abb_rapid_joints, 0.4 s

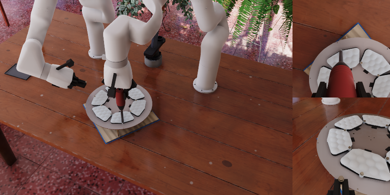R joints 8 23 -12 119 50 88 29, 433 -175 118, -44 75 -49, 86 50 0, 2. L joints 93 24 -77 104 25 72 24, 517 98 244, 0 -1 -100, 26 -97 1, 36. Camera 1195 552 1015, -64 -32 -70, -44 90 0
T_ROB_R: MoveAbsJ [8.0,23.1,-12.0,119.2,50.2,87.5,28.9], vmax, fine, tool0;
T_ROB_R: g_MoveTo 1.8;
T_ROB_L: MoveAbsJ [92.7,24.0,-76.7,104.0,25.1,72.2,24.1], vmax, fine, tool0;
T_ROB_L: g_MoveTo 36.5;

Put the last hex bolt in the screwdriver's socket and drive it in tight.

T_ROB_R: g_MoveTo 0.4;
T_ROB_L: MoveAbsJ [92.4,24.3,-76.3,104.4,25.4,71.6,23.8], vmax, fine, tool0;
T_ROB_L: g_MoveTo 0.0;
